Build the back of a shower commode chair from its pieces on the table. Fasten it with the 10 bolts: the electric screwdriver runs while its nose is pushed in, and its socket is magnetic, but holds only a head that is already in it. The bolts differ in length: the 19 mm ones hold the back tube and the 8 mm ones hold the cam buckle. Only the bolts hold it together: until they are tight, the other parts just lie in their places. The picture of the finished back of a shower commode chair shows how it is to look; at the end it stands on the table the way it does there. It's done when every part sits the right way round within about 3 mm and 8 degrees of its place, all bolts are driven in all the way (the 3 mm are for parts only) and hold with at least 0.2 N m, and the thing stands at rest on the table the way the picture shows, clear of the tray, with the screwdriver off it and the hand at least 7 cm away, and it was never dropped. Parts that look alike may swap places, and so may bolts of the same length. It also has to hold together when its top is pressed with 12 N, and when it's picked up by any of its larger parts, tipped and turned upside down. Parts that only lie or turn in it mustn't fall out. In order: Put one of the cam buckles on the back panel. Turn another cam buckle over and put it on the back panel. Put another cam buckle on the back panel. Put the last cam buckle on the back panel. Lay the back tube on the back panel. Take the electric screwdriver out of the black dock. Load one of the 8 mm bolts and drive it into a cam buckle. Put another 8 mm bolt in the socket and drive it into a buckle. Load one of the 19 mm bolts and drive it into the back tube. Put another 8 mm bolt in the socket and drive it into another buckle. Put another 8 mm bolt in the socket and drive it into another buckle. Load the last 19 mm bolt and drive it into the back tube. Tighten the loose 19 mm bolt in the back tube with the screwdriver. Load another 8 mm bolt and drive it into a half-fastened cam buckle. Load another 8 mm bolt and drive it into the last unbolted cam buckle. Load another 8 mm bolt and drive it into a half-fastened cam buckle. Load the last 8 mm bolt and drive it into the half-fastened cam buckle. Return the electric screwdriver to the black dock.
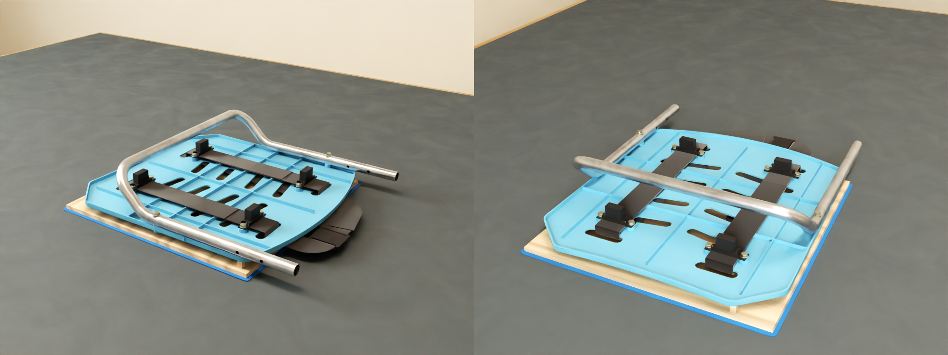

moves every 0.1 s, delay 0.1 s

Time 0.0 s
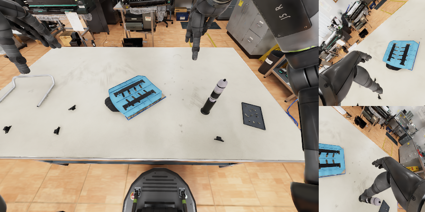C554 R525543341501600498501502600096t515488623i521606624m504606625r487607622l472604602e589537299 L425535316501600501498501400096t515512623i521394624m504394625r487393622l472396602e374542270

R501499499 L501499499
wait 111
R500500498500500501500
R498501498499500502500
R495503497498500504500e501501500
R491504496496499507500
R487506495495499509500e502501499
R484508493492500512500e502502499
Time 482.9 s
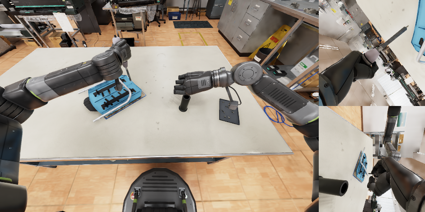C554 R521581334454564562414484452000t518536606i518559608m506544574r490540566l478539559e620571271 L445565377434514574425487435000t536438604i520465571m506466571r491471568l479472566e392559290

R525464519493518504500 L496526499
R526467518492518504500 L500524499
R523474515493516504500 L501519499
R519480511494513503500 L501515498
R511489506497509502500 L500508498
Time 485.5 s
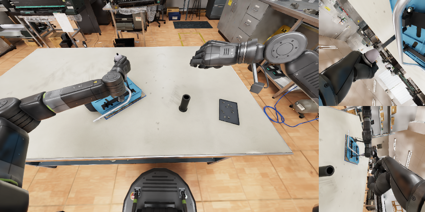C554 R536563345471570565405472487000t518536606i518559608m506544574r490540566l478539559e624561268 L442581377431509572428486432000t536438604i520465571m506466571r491471568l479472566e391567288

L499499501
L498499500
L498499498
L499499496
hold
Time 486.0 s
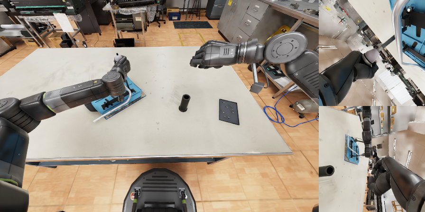C554 R536563346471570565405472487000t518536606i518559608m506544574r490540566l478539559e624561268 L441581378431509572428487432000t536438604i520465571m506466571r491471568l479472566e391567288

L501499498m499489484
L502499499r498487483
L502499500
L500499501
hold
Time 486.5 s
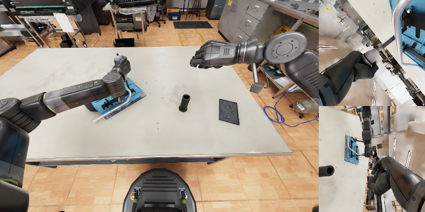C554 R536563346471570565405472487000t518536606i518559608m506544574r490540566l478539559e624561268 L442581377431509572428486432000t536438604i520465571m505466571r491471567l479472566e391567288

L498499500i501490484
L498498498e498496500
L498498497
L500498497m500489484
Lr499486485
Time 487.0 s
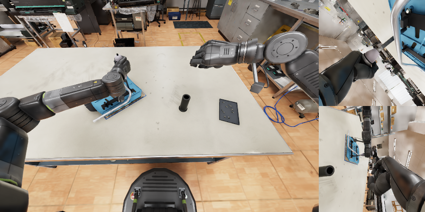C554 R536563345470570565405472487000t518536606i518559608m506544574r490540566l478539559e624561268 L441581377431509572428487432000t535438604i519465572m505466571r491471567l479472566e391566288

hold
L500498500
hold
hold
Lm500489484
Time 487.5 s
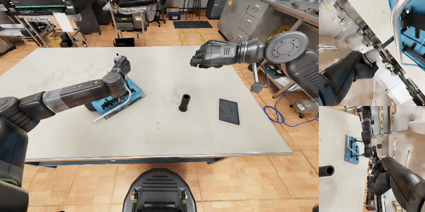C554 R536563345471570565405472487000t518536606i518559608m506544574r490540566l478539559e624561268 L442581377431509572428487432000t535438604i519465572m505466571r491471567l479472566e391566288

hold
hold
Li502490484
Lr498486486
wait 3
Lm501489484
hold
hold
Ll500487481
Ll499487481
Lr499487484
Lm500489484
L500499499
L500500498
L500501498
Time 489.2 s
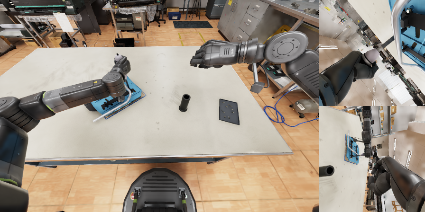C554 R536563345471570565405472487000t518536606i518559608m506544574r490540566l478539559e624561268 L442581377431509572428486432000t536438604i520465571m506466571r491470568l479472566e391566288

Lm499489485
L499500499r498487483
L498499499
Ll498488481
L499499498
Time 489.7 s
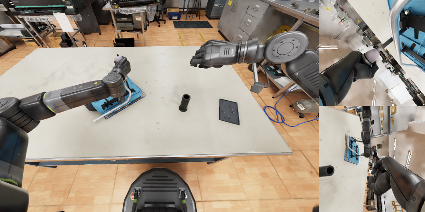C554 R536563345471570565405472487000t518536606i518559608m506544574r490540566l478539559e624561268 L441582377431509572428487432000t536438604i520465571m505466571r491470568l479472566e391567288

L500499498
L501499499
L501499500
L500499501
L499499500m500489484
L498499499
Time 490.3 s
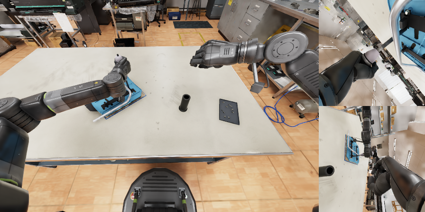C554 R536563345471570565405472487000t518536606i518559608m506544574r490540566l478539559e624561268 L442582377431509572428487432000t536438604i520465571m505466571r491470568l479472566e391567288

hold
L499499498l499487481
Ll500487481
Ll499487481
hold
Lr499487483
Li502490483
hold
Lm501489484
Lr499487483
hold
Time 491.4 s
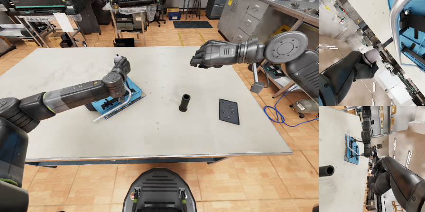C554 R536563345471570565405472487000t518536606i518559608m506544574r490540566l478539559e624561268 L441582377431509572428487432000t536438604i520465571m506466571r492471566l479472566e391567288

L500500499
hold
Lm500489484
hold
Lr498486485
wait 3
L500500499i501490483
L500501499l498488481
L501502499m499489484r498486486
L501503499
L500504499
L500504499
L500504499
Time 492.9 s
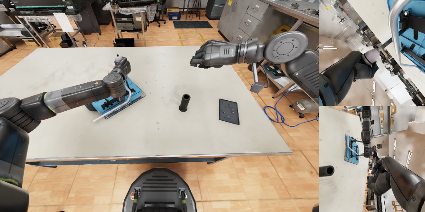C554 R536563346471570565405472487000t518536606i518559608m506544574r490540566l478539559e624561268 L442583378431510572428487432000t535438604i519465572m505466571r491471567l478472566e391567288

Lm500489484
hold
Lr499486486l499487481
Lm501489484
R501498500500501500500 Li502490483
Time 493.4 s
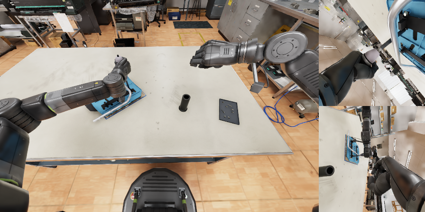C554 R536563346471570565405472487000t518536606i518559608m506544574r490540566l478539559e624561268 L441583378431510572428487432000t535438604i519465572m505466571r491471567l479472566e391567288

R508496503497506501500 L501503499
R518494507494513503500 Ll499487481
R528493511490522505500e510487486 L501503498
R535494513488527507500
R538495512487530508500
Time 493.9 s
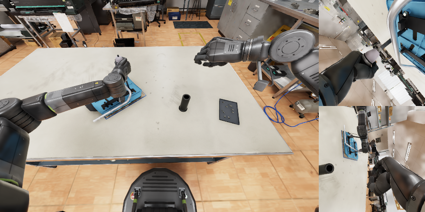C554 R542562348478574564405468504000t518536606i518559608m506544574r490540566l478539559e626559266 L442583378431510572428486432000t535438604i520465572m506466571r491471567l479472566e391568288

R538497510487531508500
R536497508487531507500 L500503499
R535498506486531507500
R534498503486530507500
R534499500486531507500
